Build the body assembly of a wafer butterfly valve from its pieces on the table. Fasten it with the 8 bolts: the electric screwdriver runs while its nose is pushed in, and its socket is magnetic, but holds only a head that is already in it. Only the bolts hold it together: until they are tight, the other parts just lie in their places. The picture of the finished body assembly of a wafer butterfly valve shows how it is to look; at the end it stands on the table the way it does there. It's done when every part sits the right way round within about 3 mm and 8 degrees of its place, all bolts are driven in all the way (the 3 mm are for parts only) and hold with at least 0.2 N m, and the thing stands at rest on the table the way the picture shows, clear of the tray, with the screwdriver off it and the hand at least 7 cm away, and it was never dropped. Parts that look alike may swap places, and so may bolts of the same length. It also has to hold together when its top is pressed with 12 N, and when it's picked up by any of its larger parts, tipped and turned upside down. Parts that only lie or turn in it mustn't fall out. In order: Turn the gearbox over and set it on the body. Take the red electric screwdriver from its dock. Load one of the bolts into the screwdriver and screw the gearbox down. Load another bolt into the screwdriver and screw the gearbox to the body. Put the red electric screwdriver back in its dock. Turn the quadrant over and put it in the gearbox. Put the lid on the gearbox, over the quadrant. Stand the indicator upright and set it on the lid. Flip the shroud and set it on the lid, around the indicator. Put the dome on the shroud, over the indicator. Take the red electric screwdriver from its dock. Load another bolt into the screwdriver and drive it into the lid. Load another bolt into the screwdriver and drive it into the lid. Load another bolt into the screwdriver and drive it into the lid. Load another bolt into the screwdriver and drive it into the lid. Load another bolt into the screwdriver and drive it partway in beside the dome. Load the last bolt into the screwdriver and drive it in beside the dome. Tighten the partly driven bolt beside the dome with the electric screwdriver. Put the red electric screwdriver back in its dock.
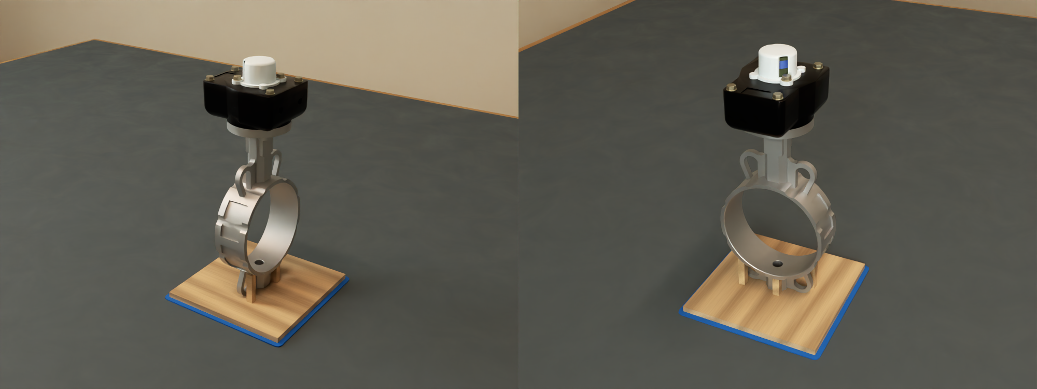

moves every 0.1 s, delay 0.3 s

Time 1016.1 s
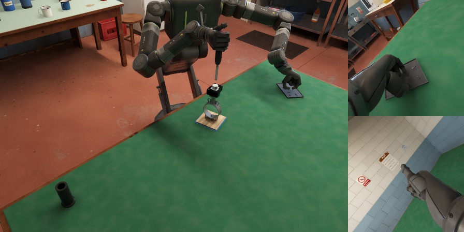C539 R563600500595493471470489405000t566595580i522539569m505536566r489535565l471546573e464656541 L664700553505598482401502484004t517467606i518440607m507456574r490459566l479461560e659631632

L501497500499533500500
L501497500499534500500
L501497500500534501500
L501496500500533501500e501488512
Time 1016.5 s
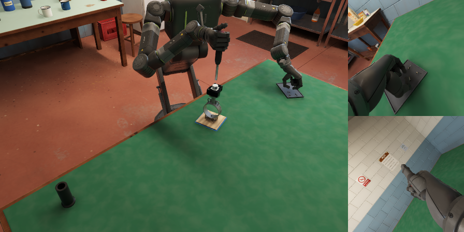C539 R563600501595493471470489405000t566595580i522539569m505536566r489535565l471546573e464656541 L664699553495598482407502537004t517467606i518440607m507456574r490459566l479461560e661627644

Re499498499 L501496500499531500500
L502496499499529500500
L502497500500527500500
L502497499500526500500
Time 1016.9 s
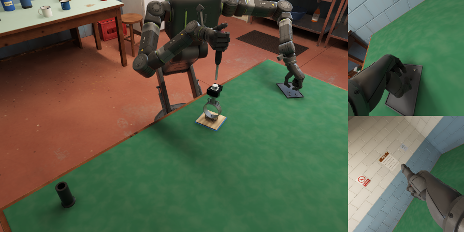C539 R563600500595493471470489405000t566595580i522539569m505536566r489535565l471546573e464656541 L664699553488598486430502572004t517467606i518440607m507456574r490459566l479461560e662623652

L501497499500525500500
L501497499499525500500
L500498499499526500500
L500498499499525500500
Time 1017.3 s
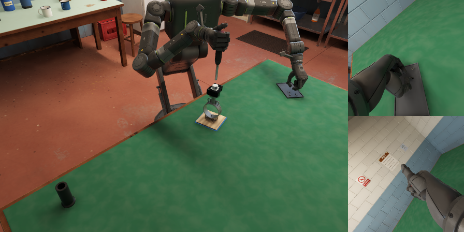C539 R563600500595493471470489405000t566595580i522539569m505536566r489535565l471546573e464656541 L665698553483598492464501593004t517467606i518440607m507456574r490459566l479461560e662621652

L499499500500523500500
L499501500500517500500
L499503500500510500500
L499504501500505500500
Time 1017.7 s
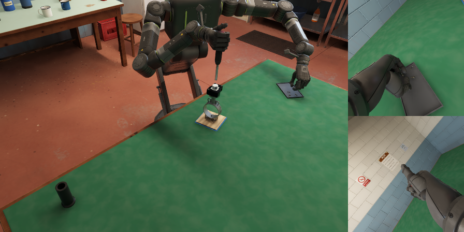C539 R563600500595493471470489405000t566595580i522539569m505536566r489535565l471546573e464656541 L666698553481598498498502600004t517467606i518440607m507456574r490459566l479461560e662623648

hold
hold
hold
hold
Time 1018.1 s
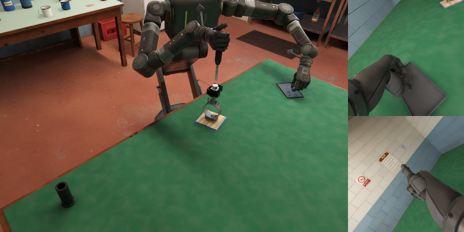C539 R563600500595493471470489405000t566595580i522539569m505536566r489535565l471546573e464656541 L666699553480598502519502598004t517467606i518440607m507456574r490459566l479461560e662626644

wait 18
L498501500500498499500
L495505500500496499500
L494509501500495500500
L495510502500494500500
L496509502
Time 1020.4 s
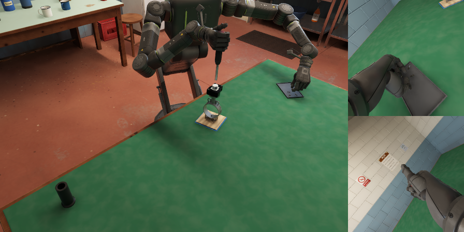C539 R563600500595493471470489405000t566595580i522539569m505536566r489535565l471546573e464656541 L666700552481598501519502598004t517467606i518440607m507456574r490459566l479461560e662626644

L497505501
L499503501
L499502500
hold
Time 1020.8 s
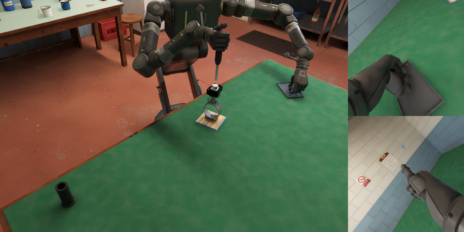C539 R563600500595493471470489405000t566595580i522539569m505536566r489535565l471546573e464656541 L664704553481598500512502599004t517467606i518440607m507456574r490459566l479461560e661627645

hold
L499499501t500500501
hold
hold
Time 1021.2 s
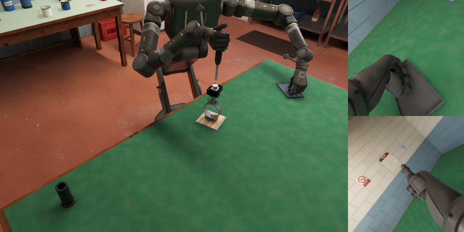C539 R563600500595493471470489405000t566595580i522539569m505536566r489535565l471546573e464656541 L664705553481598500512502599004t517467606i518440607m507456574r490459566l479461560e661627644

Lt500498500i500502500
Lt500499500i500501500
Lt500497499i500503499m500500497r500500497l500500498
Lt500497499i500503499l501500497
Lm500500497r500500497
L499499500t500498499i500502499m500500497r500500497l501500498
Lt500499500i500501500m500500497r500500497l500500498
Lt500499500i500501500m500500497l500500498
Lt500499500i500501500m500500497r500500497l500500498
Lt500498500i500502500m500500497r500499498l500499498
Lt500499500i500501500r500499498
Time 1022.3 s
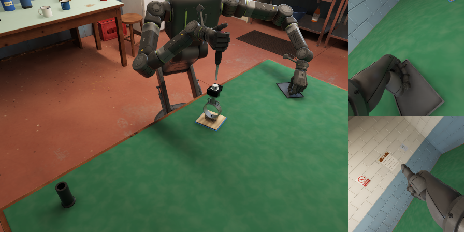C539 R563600500595493471470489405000t566595580i522539569m505536566r489535565l471546573e464656541 L664706553481598500512502599000t518462605i519444606m507456569r490460561l479461555e661627644

Lt500498500i500502500l500499499
Lt500498500r500499499l500499499
Lm500499499
Li500502499
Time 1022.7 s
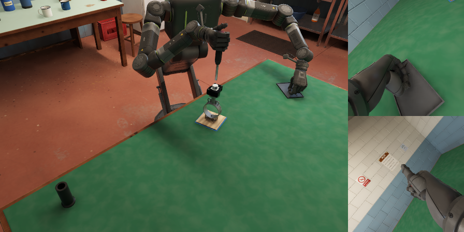C539 R563600500595493471470489405000t566595580i522539569m505536566r489535565l471546573e464656541 L664706553481598500512502599000t518461605i519446607m507456566r490459559l479460553e661627644

Lt500498499
Lr500499499
hold
hold
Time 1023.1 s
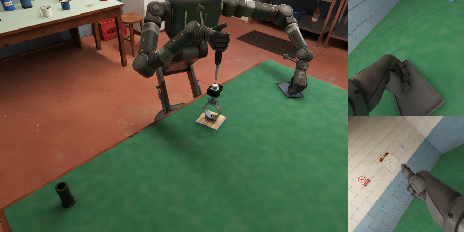C539 R563600500595493471470489405000t566595580i522539569m505536566r489535565l471546573e464656541 L664706553481598500512502599000t518460605i519446607m507455564r490458558l478459552e661627644

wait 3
L499497501t500498500
L499493501t500499500i500501500
L499488501m500501502r500501502l500501501
L499486501m500501503l500501502
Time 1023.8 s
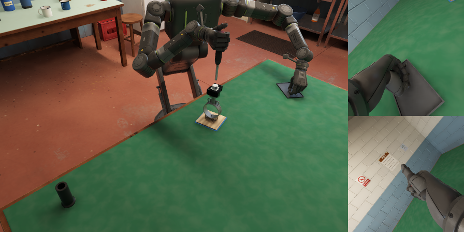C539 R563600500595493471470489405000t566595580i522539569m505536566r489535565l471546573e464656541 L664706553481598500512502599000t518460605i519446607m507455564r490457557l478459552e661627644

L499487501r500501503
Lm500500502
Ll501500501
hold
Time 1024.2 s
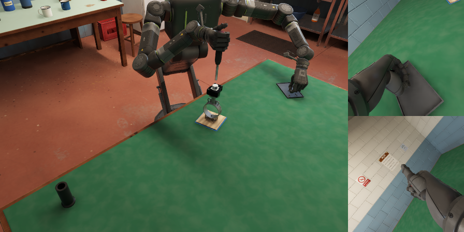C539 R563600500595493471470489405000t566595580i522539569m505536566r489535565l471546573e464656541 L664703553481598500512502599000t518459605i519446607m507456565r490458558l478459553e662626646

hold
hold
hold
hold
hold
L499498500
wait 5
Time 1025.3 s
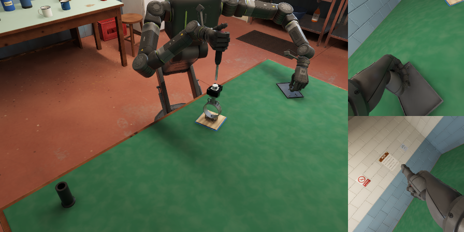C539 R563600500595493471470489405000t566595580i522539569m505536566r489535565l471546573e464656541 L664701553481598500512502599000t518459605i519446607m507456568r490459561l479460555e662625646

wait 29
L499498501
L499491501
L499483500500500499500
R498497501 L503483501501503494500
R498496501 L508488502503507487500
R498496500 L513494503505511482500
R499495500 L516497503505513479500
